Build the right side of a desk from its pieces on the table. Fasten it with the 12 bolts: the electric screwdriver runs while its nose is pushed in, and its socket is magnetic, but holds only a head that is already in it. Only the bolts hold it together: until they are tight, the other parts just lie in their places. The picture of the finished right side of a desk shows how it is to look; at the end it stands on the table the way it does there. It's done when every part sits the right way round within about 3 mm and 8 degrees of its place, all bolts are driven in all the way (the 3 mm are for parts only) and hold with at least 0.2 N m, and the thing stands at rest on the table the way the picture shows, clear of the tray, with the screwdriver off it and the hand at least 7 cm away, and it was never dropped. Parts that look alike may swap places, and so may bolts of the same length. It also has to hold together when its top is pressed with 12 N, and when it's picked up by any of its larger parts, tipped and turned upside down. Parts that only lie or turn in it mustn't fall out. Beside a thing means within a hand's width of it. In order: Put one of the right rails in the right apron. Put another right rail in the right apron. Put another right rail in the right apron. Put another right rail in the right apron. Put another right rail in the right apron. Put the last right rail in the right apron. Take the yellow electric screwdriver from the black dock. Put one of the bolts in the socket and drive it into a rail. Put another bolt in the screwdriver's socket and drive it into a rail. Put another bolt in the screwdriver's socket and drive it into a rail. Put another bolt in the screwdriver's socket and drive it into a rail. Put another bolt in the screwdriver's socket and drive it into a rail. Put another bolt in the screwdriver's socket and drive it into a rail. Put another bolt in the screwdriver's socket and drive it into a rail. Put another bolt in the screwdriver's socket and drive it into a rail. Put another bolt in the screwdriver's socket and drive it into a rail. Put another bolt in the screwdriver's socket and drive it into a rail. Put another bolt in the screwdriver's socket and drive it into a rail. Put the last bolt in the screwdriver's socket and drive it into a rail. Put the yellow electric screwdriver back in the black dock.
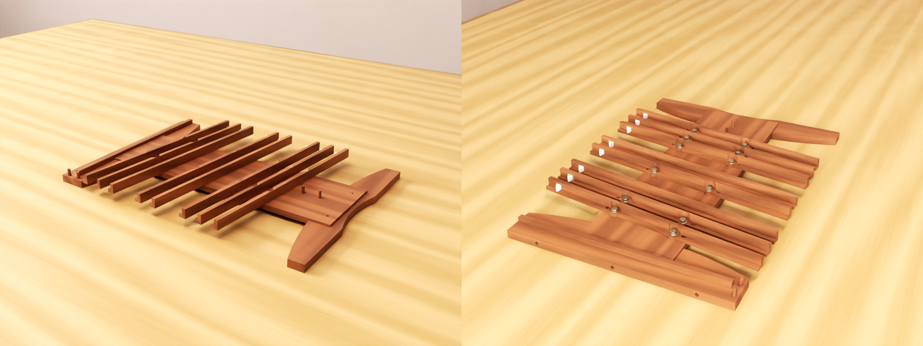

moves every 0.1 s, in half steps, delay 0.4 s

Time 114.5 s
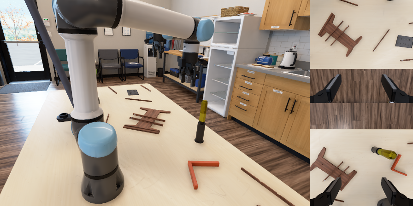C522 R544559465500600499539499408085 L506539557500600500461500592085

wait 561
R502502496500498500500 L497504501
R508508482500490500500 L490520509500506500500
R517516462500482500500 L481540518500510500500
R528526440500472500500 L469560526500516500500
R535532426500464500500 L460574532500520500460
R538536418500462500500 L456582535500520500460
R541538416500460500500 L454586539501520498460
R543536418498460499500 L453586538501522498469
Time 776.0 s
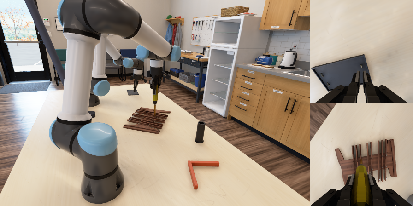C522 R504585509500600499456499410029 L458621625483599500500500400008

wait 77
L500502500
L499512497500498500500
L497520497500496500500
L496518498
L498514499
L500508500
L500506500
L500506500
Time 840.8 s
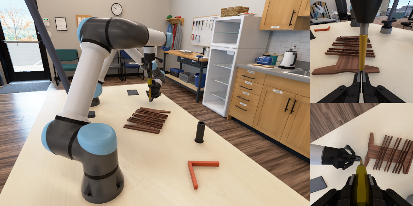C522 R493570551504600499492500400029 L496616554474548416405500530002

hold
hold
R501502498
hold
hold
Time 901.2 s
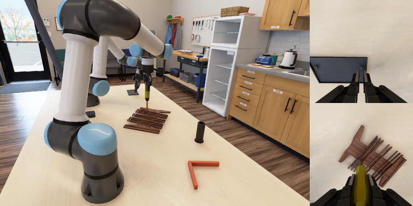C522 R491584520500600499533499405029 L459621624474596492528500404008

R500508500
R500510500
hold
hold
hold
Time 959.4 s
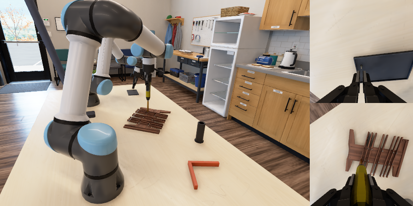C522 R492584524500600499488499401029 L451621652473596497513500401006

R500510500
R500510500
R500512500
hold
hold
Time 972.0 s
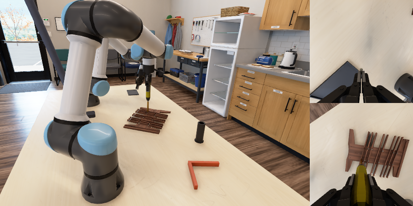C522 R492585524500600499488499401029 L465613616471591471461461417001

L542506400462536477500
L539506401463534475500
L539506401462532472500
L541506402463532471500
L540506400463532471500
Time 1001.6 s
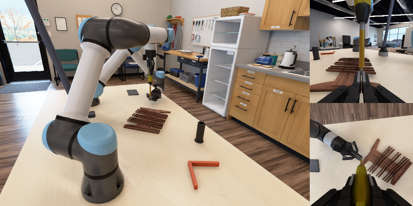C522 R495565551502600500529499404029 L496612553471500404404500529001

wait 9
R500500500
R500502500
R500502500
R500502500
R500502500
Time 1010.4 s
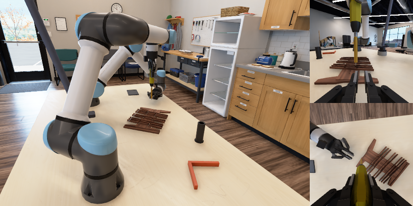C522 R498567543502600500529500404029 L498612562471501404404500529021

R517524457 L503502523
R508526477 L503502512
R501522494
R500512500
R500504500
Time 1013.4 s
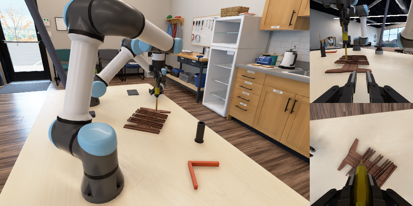C522 R507576518501600500529500404029 L500611577471500404404500529022

hold
hold
hold
hold
hold
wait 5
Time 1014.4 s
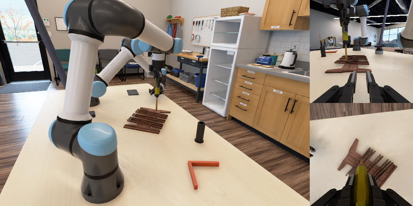C522 R507576518501600500529500404029 L500611577471500404404500529022

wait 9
R500500500
R500506500
R500510500
R499512502
R499510502
R500510500
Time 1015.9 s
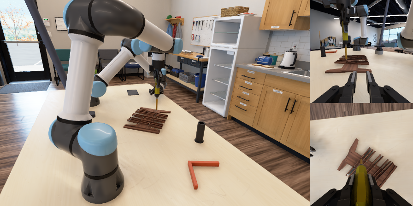C522 R507577518501600500529500404029 L500611577471500404404500529022

R500510500
R500508500
R500508500
R500508500
R500508500
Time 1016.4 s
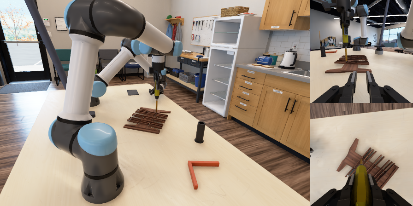C522 R507580518501600500529500404029 L500611577471500404404500529022

R499508502
R499508502
R500508500
R500510500
hold
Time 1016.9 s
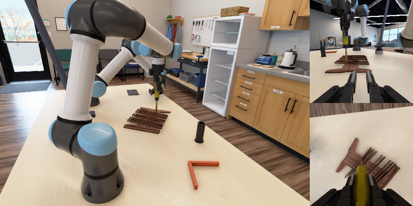C522 R507583518501600500529500404029 L500611577471500404404500529022

hold
R500508500
hold
R500508500
hold
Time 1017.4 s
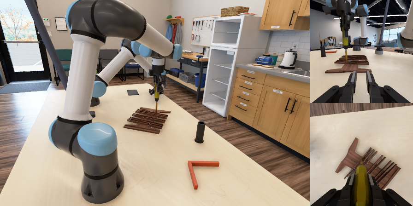C522 R507584518501600499529499404029 L500611577471500404404500529022

hold
hold
R500508500
R500510500
hold
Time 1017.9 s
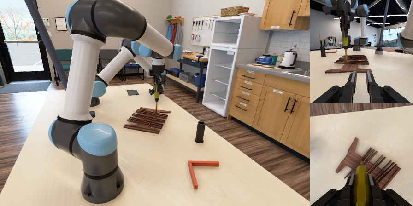C522 R507584518500600499529499404029 L500611577471500404404500529022

R500510500
hold
R500510500
hold
hold
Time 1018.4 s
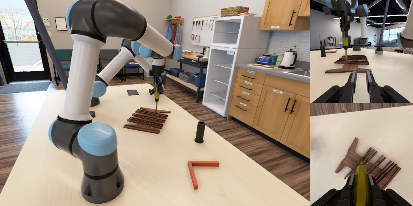C522 R507584518500600499529499404029 L500611577471500404404500529022

hold
R498510499 L501500494503500499500
L504502476510500498500
L512506453518500495478
R500510500 L516508428528500491500
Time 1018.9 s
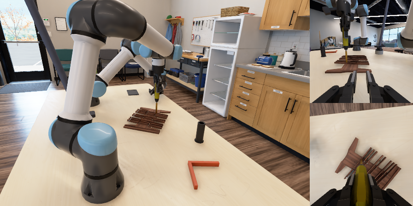C522 R507584518500600499529499404029 L500611577471500404404500529022

L519510412536500487500
L520510406540500489500
L522512400541500487500
L520512400541498485500
R500510500 L519510401541498485500
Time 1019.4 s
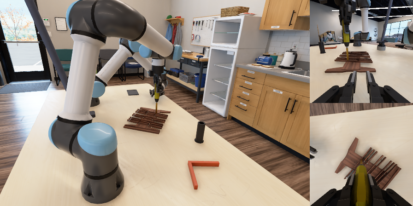C522 R507584518501600499529499404029 L502613568471514405404500529022

L519506412538498488500
L516510428533498490500
L510522452523498493500
L505530474513498495500
L502528490
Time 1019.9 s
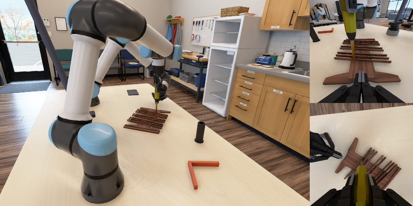C522 R507585518500600499529499404029 L508616541473549417405500530000

R498510499 L499522497
L499514502
L499508502
R500510500 L499506502
L500506500
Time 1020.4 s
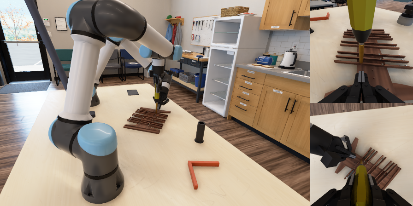C522 R507585518500600499529499404029 L510621529477564427405499530000

hold
hold
hold
hold
hold
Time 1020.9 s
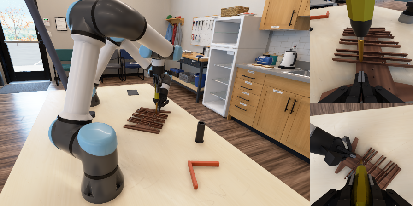C522 R507585518501600499529499404029 L510624529477564427404500530000

hold
hold
hold
hold
hold
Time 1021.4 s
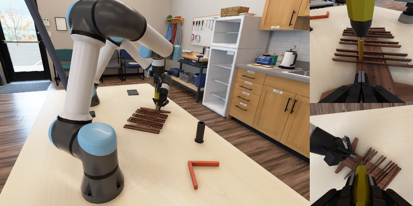C522 R507585518501600499529499404029 L510624529477564427404500530000

hold
hold
hold
hold
hold
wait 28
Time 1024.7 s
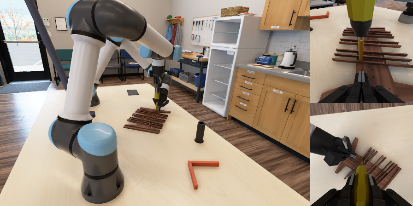C522 R507585518501600499529499404029 L510624529477564427404500530000

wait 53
R500506500
R499496497
R499484497
R499472497
R503458497
R516448483
R532448462 L499502502
R550454441500502500500 L498488504501500498500
R561468426 L498470510
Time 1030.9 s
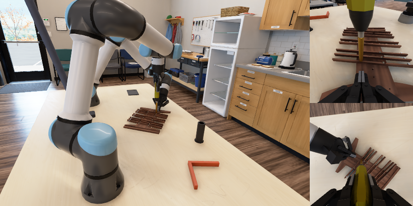C522 R507582518501600500529500404029 L510624529477564427404500530000

R566472420500502500500 L494462534
R566470420 L489464561500500500540
R566470420498504499500 L484466580499500502540
R564472419 L481468588499500502540
R564472419498502499500 L479470591500502500513
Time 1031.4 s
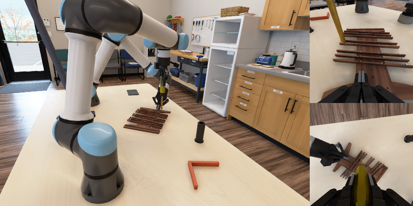C522 R517570506501600500528500404029 L510621530478564427404501529000

R564472423 L480470590
R563476421498502499500 L479466591
R561476420498504499500 L478464589501500503500
R561476422 L478468584
R560474424498502499500 L481472577
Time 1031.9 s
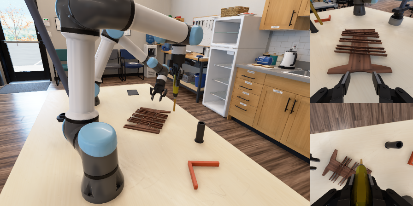C522 R535563484501600501526500403029 L506611551479564427404501529050

R560474424 L483476563
R560478424500502500500 L487480549
R554492432500504500500 L490486537
R546512446 L493490525
R526540470 L496496514
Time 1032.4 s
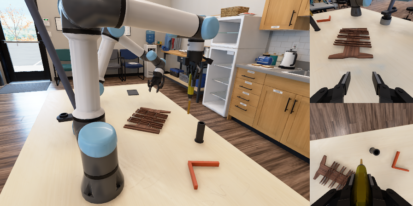C522 R551556462501600500524500403029 L500603574479565427404501529050

R508564492
R501576503
R501576503
R500568500
R498558499
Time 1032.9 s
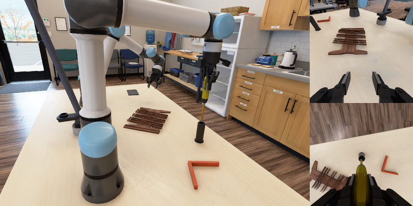C522 R564558446500600501522501403029 L498599583478565427404500529050

R500540500
R500530500
R498528499
R498526499
R498522499
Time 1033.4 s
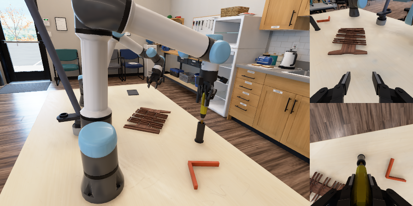C522 R564576446500600500522500403029 L498599583478565427404500529050

R498518499
R500510500
hold
hold
R500502500498500499500
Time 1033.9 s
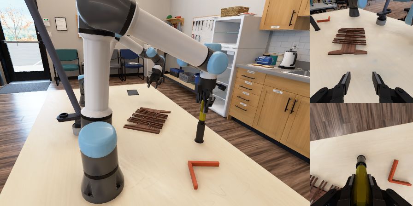C522 R564585446500600500522500403029 L497599583478565427404500529050

hold
hold
hold
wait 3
R499504497500500500522
hold
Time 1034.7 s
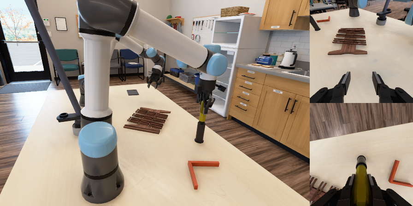C522 R564586446501600500522500403029 L497599583478565427404500529050

R500502500
hold
R500494500
R500476500
R500454500
R502432501
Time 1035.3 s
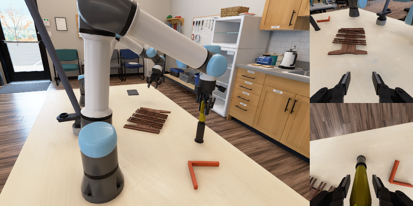C522 R564587446501600500522500403051 L497599583478565427404500529050

R503422499
R502424501
R499432502
R499444502
R499454502
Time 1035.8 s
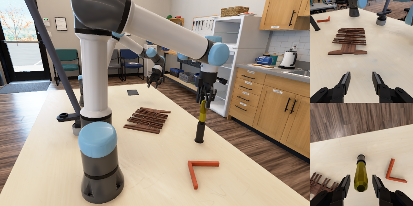C522 R564575446501600500522500403051 L498599583478565427404500529050

R500468500
R500480500
hold
R502498501
hold
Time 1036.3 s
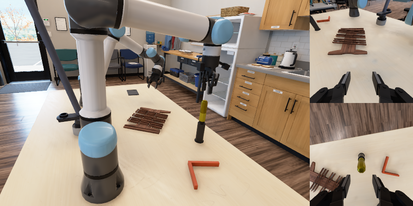C522 R564559446501600500522500403051 L498599583478565427404500529050

hold
hold
hold
hold
hold
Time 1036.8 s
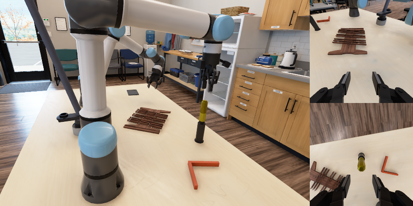C522 R564557446501600500522500403051 L498599583478565427404500529050

hold
hold
hold
hold
hold
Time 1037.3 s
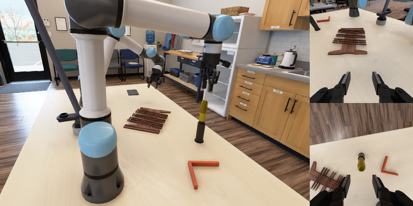C522 R564557446501600500522500403051 L498599583478565427404500529050

hold
hold
hold
hold
hold
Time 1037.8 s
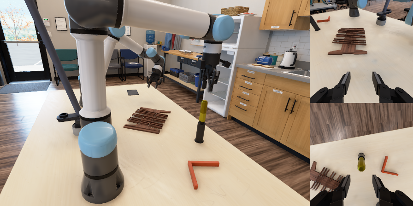C522 R564557446501600500522500403051 L498599583478565427404500529050

done
